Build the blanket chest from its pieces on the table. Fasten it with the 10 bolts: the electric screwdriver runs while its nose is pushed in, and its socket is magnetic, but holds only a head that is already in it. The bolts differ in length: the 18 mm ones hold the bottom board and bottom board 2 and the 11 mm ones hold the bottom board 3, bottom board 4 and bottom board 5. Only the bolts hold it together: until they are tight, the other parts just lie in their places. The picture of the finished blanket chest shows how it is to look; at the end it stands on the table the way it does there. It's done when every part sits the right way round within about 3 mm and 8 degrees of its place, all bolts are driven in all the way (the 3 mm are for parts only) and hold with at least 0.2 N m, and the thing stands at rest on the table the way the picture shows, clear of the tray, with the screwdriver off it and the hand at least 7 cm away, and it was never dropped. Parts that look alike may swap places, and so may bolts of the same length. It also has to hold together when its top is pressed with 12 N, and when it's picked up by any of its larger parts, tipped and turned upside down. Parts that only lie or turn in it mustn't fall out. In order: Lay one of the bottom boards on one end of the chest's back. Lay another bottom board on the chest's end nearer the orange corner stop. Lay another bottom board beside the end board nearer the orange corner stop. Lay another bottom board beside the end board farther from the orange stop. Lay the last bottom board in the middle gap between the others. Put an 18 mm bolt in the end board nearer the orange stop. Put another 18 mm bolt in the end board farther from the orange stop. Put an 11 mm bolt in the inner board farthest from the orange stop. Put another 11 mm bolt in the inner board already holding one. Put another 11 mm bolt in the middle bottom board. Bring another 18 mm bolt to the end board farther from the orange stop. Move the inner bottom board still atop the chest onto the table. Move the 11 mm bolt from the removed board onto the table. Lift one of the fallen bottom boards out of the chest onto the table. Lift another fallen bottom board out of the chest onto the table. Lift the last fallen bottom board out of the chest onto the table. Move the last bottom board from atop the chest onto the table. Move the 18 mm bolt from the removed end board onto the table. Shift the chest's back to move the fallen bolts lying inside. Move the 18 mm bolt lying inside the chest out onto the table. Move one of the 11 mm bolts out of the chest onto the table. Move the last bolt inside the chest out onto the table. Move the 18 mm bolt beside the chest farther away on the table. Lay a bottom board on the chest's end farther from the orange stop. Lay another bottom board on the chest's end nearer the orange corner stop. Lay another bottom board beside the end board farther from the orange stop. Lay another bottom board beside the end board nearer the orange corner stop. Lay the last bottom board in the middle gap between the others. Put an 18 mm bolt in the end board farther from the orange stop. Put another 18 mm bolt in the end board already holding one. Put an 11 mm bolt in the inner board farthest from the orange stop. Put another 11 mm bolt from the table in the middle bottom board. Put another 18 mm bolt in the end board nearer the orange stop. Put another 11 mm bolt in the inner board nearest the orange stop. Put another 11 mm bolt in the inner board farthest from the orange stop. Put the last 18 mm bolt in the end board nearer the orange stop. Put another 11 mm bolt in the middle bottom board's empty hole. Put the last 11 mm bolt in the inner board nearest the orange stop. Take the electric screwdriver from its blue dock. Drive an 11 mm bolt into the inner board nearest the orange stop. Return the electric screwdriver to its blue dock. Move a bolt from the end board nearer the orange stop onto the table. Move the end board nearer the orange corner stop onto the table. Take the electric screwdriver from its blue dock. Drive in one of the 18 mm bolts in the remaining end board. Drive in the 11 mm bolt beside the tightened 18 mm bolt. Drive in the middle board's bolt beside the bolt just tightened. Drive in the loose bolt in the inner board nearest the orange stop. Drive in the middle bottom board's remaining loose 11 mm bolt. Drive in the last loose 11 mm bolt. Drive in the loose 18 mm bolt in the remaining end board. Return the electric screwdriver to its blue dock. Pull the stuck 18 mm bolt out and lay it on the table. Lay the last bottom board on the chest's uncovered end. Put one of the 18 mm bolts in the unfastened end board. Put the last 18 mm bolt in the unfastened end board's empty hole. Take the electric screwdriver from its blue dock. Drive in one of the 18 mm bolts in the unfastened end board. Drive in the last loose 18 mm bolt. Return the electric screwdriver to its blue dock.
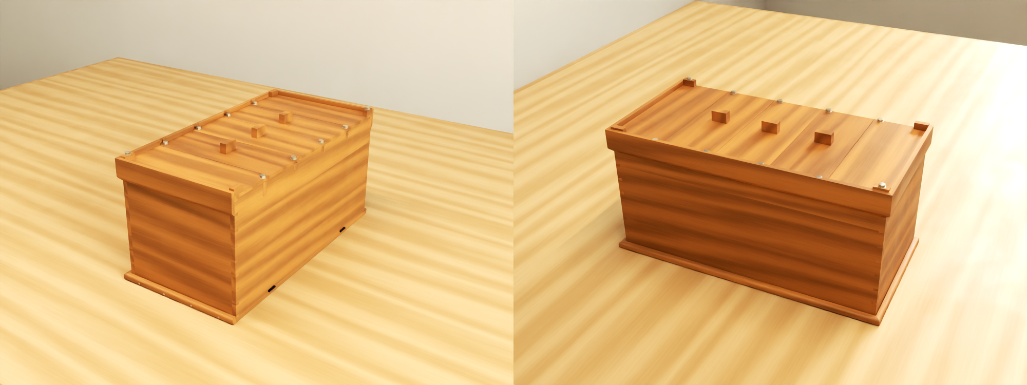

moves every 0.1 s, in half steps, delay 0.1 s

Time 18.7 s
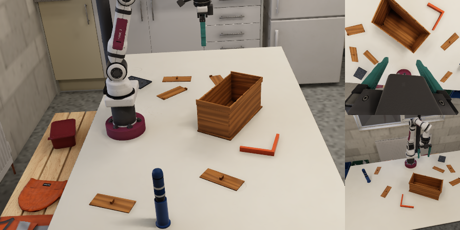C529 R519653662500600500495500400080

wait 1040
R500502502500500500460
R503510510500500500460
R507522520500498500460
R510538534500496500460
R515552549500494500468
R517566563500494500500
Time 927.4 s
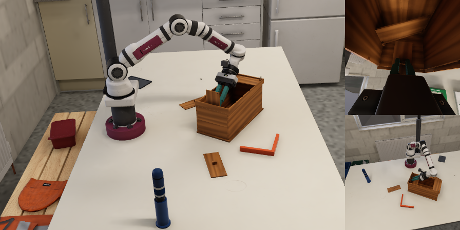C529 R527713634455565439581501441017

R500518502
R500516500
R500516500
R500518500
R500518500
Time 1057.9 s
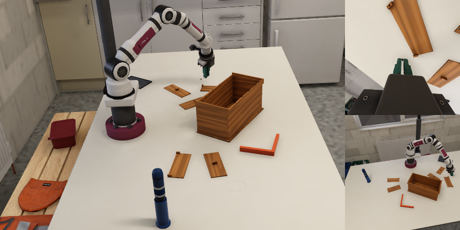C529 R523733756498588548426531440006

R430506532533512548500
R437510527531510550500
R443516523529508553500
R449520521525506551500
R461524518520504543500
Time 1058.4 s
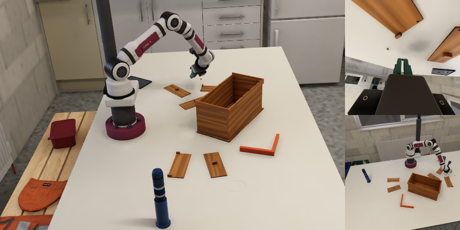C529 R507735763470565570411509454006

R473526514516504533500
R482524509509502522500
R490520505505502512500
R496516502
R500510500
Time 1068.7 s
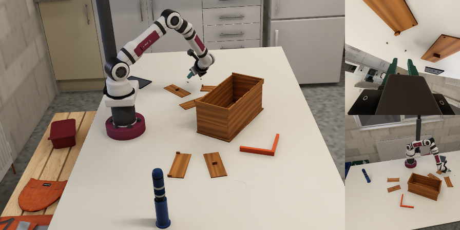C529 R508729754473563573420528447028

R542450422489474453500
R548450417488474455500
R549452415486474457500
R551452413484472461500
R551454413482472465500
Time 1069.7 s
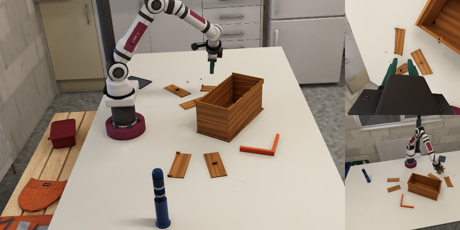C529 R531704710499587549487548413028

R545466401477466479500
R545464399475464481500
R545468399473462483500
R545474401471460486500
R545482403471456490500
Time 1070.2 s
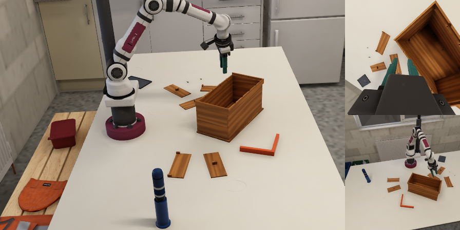C529 R542695684504595531523529407028

R545488403471454492500
R543494404472452496500
R539502410472452500500
R536516418472452506500
R532528428474454507500
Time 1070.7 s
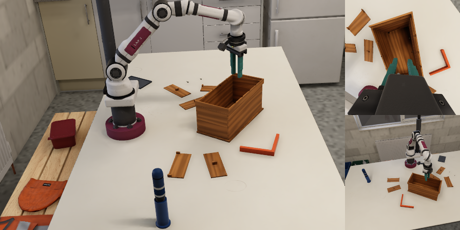C529 R553692660501600509561506421028

R523534443480464507500
R514532459486474505500
R509526479492484502500
R504518492
R502510500498498500500
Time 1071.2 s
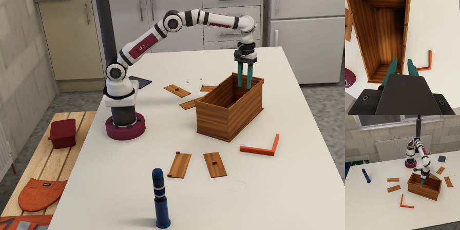C529 R559699647495600494581500441028

hold
hold
hold
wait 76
R500502500500500500496
R500504500
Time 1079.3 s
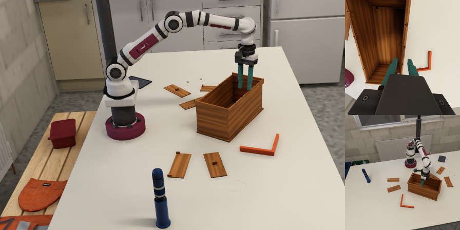C529 R559701647495600493582500442028

R500510498
R500516498
R500522498
R500528500
R500530500
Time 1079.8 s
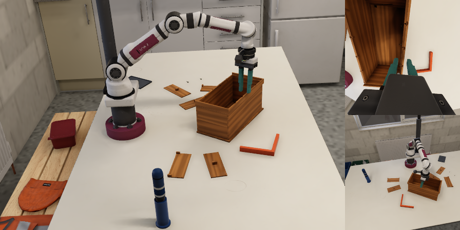C529 R559705647495600493582500442024

R500528500
R500524502
R500522502
R500518500
R500512498
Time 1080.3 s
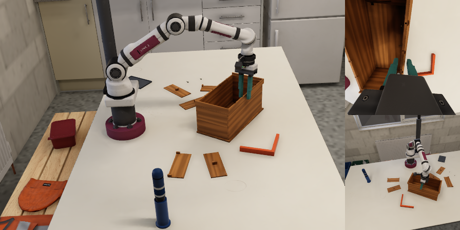C529 R559712647495600493581500442024

R500508498
R500504500
hold
R500498502500500500476
hold
R500500500
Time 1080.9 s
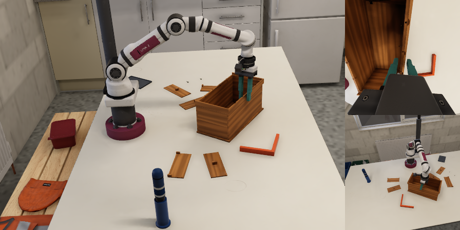C529 R559713647495600493581500442024

hold
hold
hold
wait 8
R498498502
R496496502498500498500
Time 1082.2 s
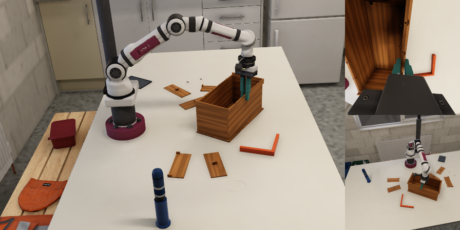C529 R559713647495600493581500442010

R494494504498500496500
R494492504498500496500
R494492504498500496500
R494492504498500496500
R494490504498500496500
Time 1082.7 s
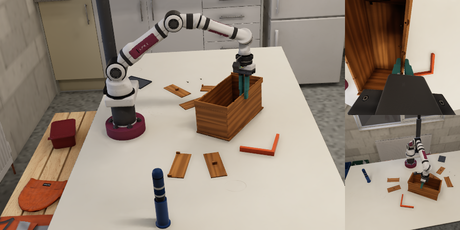C529 R558711648498600491581496442010

R494490504496500496500
R494490504496500496500
R494490504496500496500
R494490504498500496500
R494492504498500496500
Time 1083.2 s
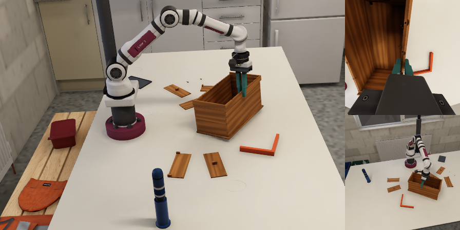C529 R556709649503599487581490442010

R494492504498500496500
R494492504498500496500
R494492504496500496500
R494492504496500496500
R494492504496500496500
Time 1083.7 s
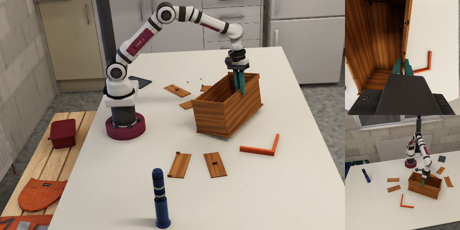C529 R555708650507599485581485443010

R494490504498500496500
R494490504498500496500
R494490504498500496500
R494492504498500498500
R496494502
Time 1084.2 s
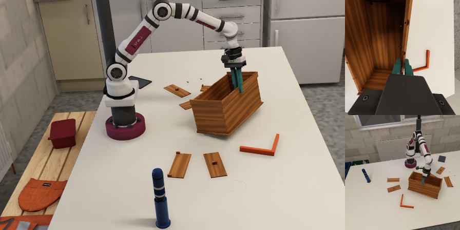C529 R553706651511598481580480443010

R498496500500500500500
hold
hold
hold
hold
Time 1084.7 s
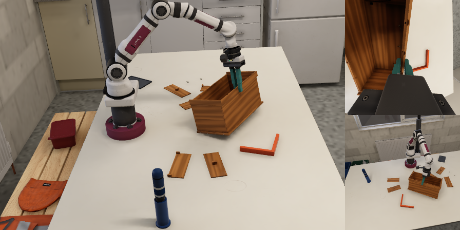C529 R553705651512597481580479443010

hold
hold
hold
hold
hold
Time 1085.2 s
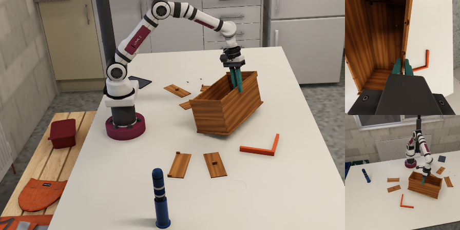C529 R553705651512597481580479443010

hold
hold
hold
hold
hold
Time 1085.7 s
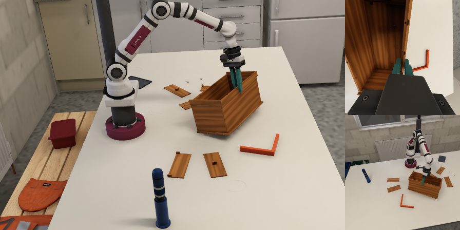C529 R553705651512597481580479443010

hold
hold
hold
hold
hold
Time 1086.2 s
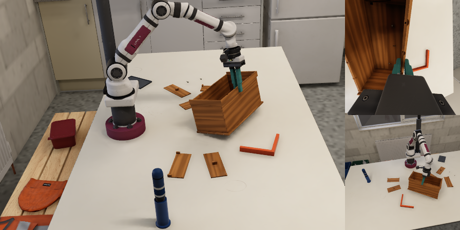C529 R553705651512597481580479443010

hold
hold
hold
hold
hold
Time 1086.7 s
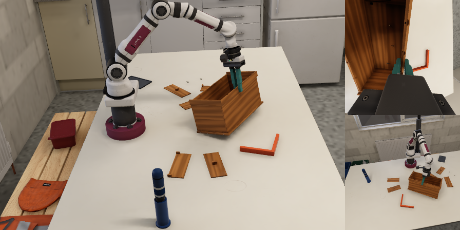C529 R553705651512597481580479443010

hold
hold
hold
hold
hold
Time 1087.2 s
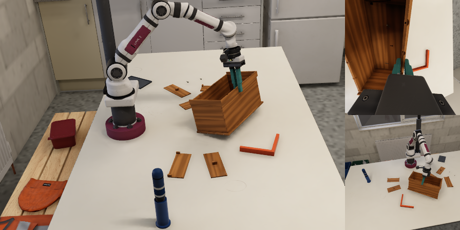C529 R553705651512597481580479443010

hold
hold
hold
hold
hold
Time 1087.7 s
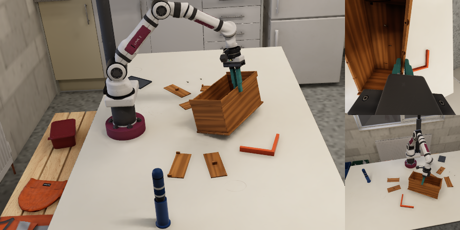C529 R553705651512597481580479443010

hold
hold
hold
hold
hold
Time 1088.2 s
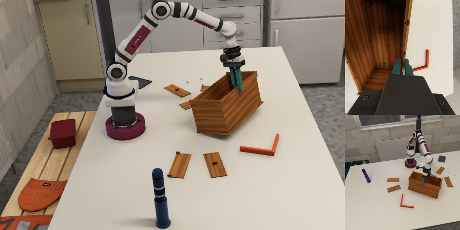C529 R553705651512597481580479443010

hold
hold
hold
hold
hold
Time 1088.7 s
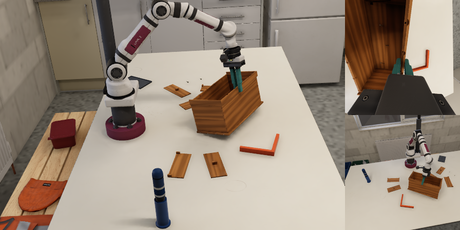C529 R553705651512597481580479443010

hold
hold
hold
hold
hold
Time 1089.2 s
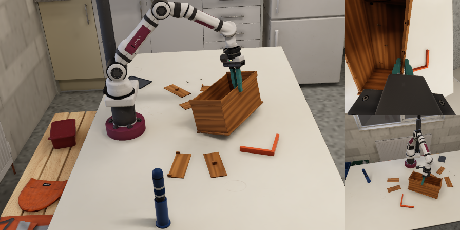C529 R553705651512597481580479443010

hold
hold
hold
hold
hold
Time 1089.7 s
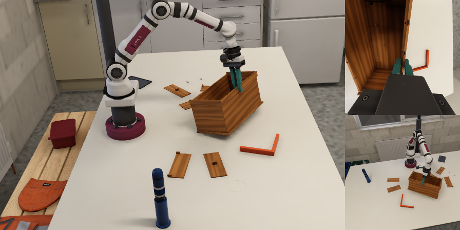C529 R553705651512597481580479443010

hold
hold
hold
hold
hold
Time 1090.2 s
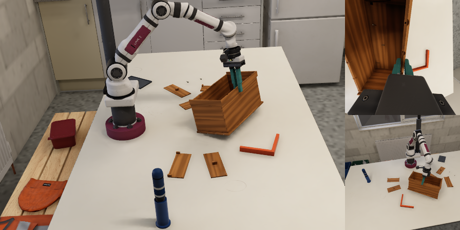C529 R553705651512597481580479443010

hold
hold
hold
hold
hold
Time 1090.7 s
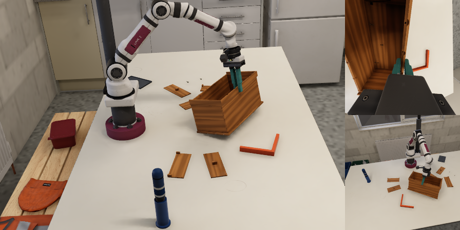C529 R553705651512597481580479443010

hold
hold
hold
hold
hold
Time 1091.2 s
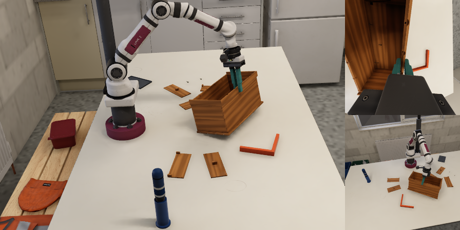C529 R553705651512597481580479443010

hold
R502500500502500504500
R506504498502500506500
R510508493504500508500
R511512489507500510500
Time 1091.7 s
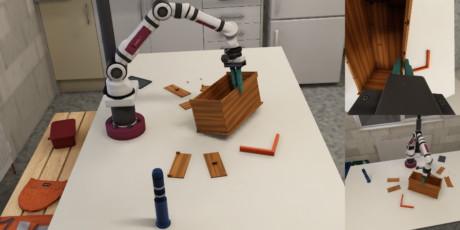C529 R554706651510598482580481443010

R511512489507502510500
R512512491507500510500
R512512491507500510500
R512512491506500508500
R510508493504500506500
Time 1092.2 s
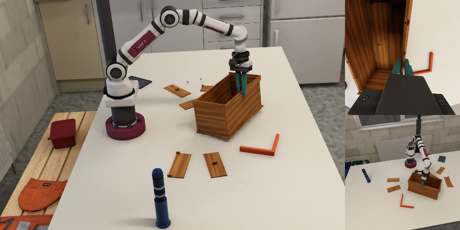C529 R557710648501599489582493443010

R506504498502500504500
R504502498502502504500
R502502496
R502504496502502504500
R502502498
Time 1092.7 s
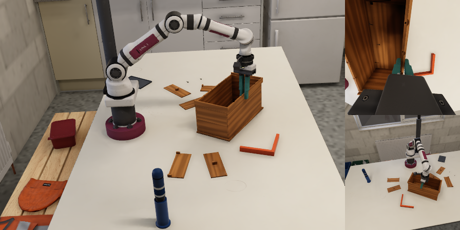C529 R558712647497600492582498442010

R504502500502500502500
hold
R502500500
R500498500500500500500
hold
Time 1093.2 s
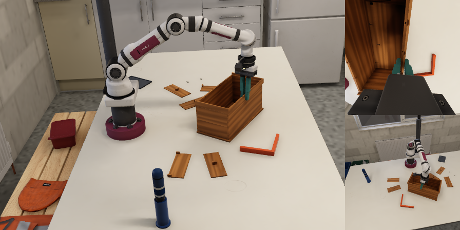C529 R559712647495600493582500442010

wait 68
R500500502
hold
R500502502
R500506500500500500508
hold
R500504502500500500516
hold
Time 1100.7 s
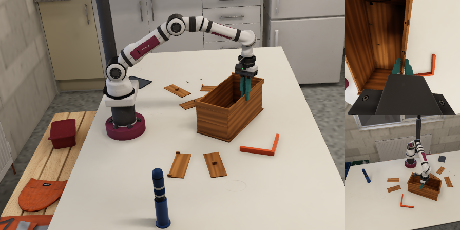C529 R559713647495600493582500442017

hold
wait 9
R500496500
R500490500
R500482500
R500470500
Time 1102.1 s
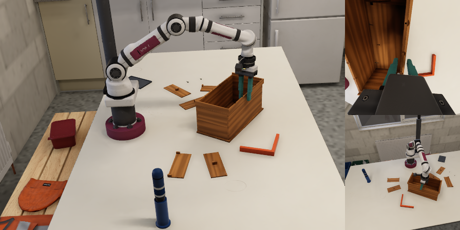C529 R559712647495600493582500442026

R496462502
R486460505
R470468510502500498500
R453478515
R435486520504500498500
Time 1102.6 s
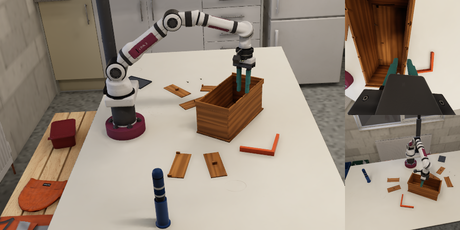C529 R556704648496600494582500442026

R423490528504500498500
R416494533504500498500
R414498535506500500500
R418500533506500500500
R427502528
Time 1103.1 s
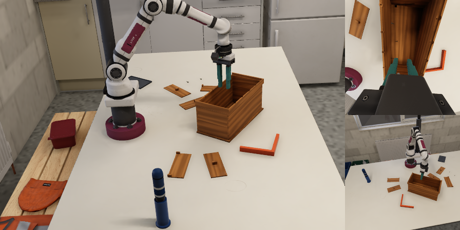C529 R537701655500600497582498442026

R443504521504500502500
R461504514
R476502509502500502500
hold
hold
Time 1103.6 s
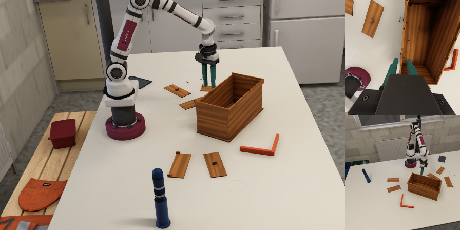C529 R524702660500600500582499442026

hold
hold
hold
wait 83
R500502500500500500496
R500506500
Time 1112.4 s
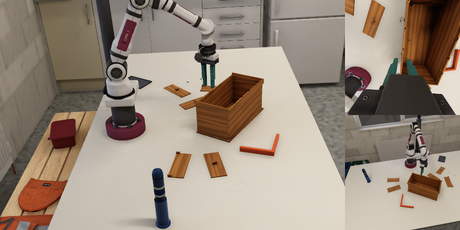C529 R523702660500600500582500442026

R500512500
R500518500
R500524500
R500530500
R500532500
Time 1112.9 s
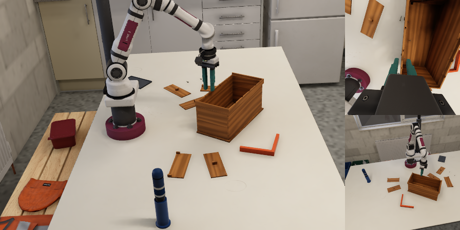C529 R523707660500600500582500442022

R500528500
R502522500
R500520500
R498518500
R500512500
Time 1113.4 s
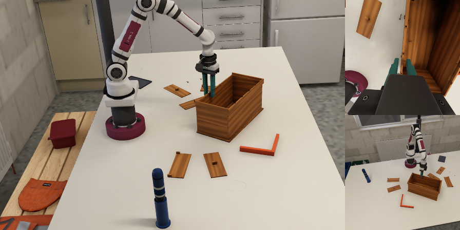C529 R523713660500600500582500442022

R500506500
hold
hold
R500500500500500500478
hold
hold
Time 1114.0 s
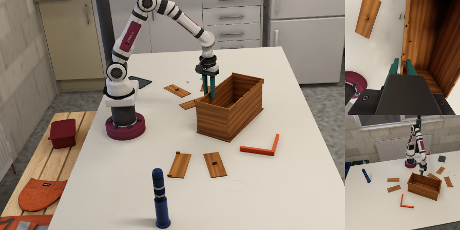C529 R523715660500600500582500442022

hold
hold
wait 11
R502496498
R502494496502500502500
R504490496502500504500
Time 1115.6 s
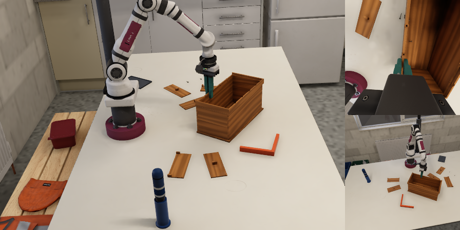C529 R524714660499600500582501442005

R504488496502500504500
R508486496502500506500
R510480495502500506500
R512478497500500508500
R514480495502500506500
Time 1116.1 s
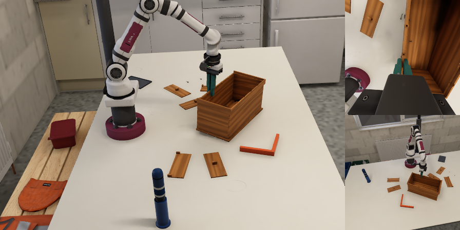C529 R525711659492600503582508443005

R514482495502500506500
R514482493502500506500
R514480493502500506500
R514482493502500506500
R514484495502502504500
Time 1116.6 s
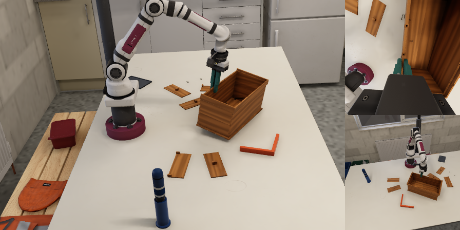C529 R528706658483598506581517444005

R514488495502502502500
R510490495502500502500
R506492498
hold
hold
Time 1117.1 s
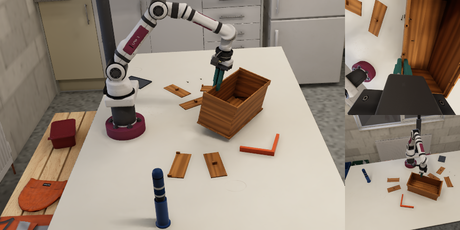C529 R530704657479597508580522444005

hold
R502496500500500496500
hold
hold
hold
